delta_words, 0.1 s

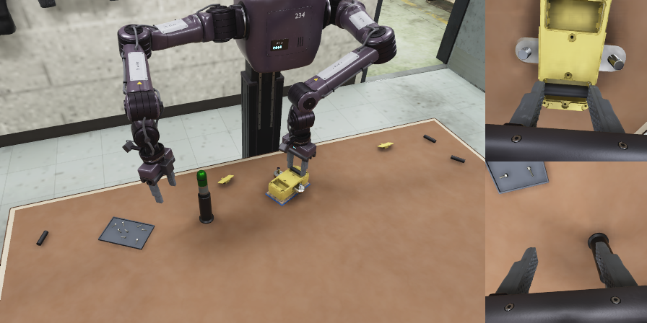R -234 815 823, 13 99 -5, 38 -1 93, 66. L 180 898 1011, 1 100 1, -69 0 72, 48. Base. Camera 1736, -1 65 76, 100 1 0

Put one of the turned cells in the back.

R right 0 tipaway 0 L left 1 down 8 tipaway 0 close 8 B500500500
